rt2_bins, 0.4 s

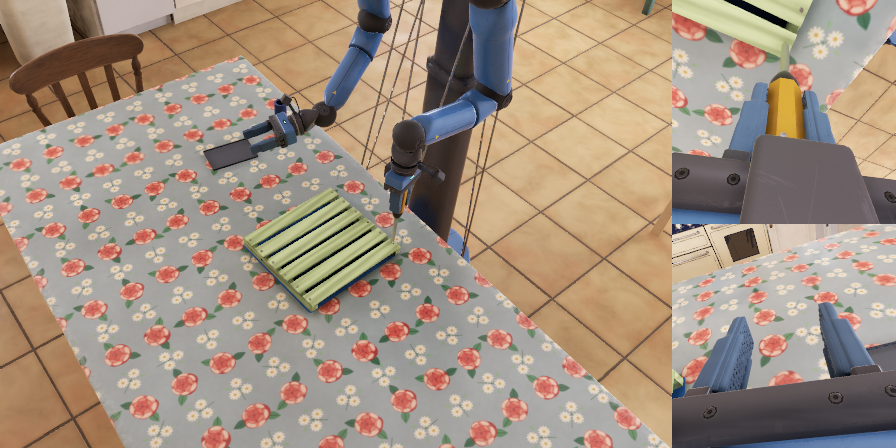R 448 -209 167, 95 -25 -17, -25 -97 0, 58. L 276 238 193, 1 0 -100, -96 -29 -1, 29. Base. Camera 1132 1090 1414, -41 -54 -74, -81 59 2

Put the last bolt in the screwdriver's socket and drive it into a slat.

0 128 128 128 128 128 128 98 128 127 134 128 128 128 254 128 128 128
